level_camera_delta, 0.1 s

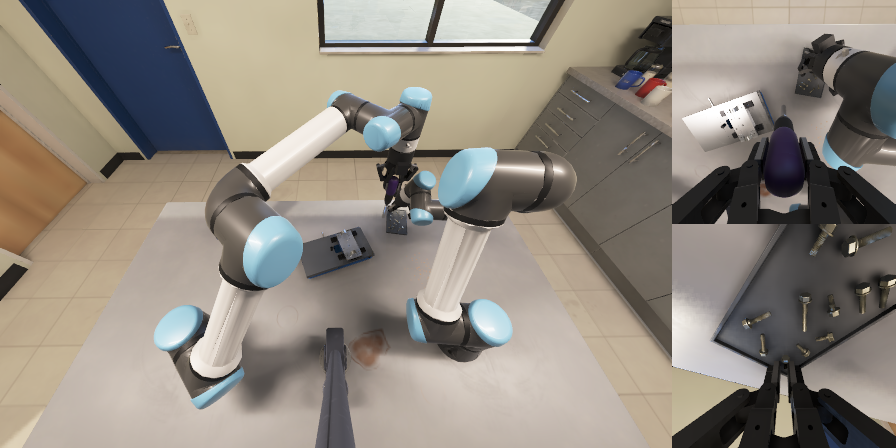R 275 825 712, -20 93 31, -85 -1 -53, 8. L 197 539 579, -1 100 -1, 100 1 1, 34. Camera 1616, 0 80 60, 100 0 0

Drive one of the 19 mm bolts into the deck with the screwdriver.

R500500500500500500492 L500499500499500499490
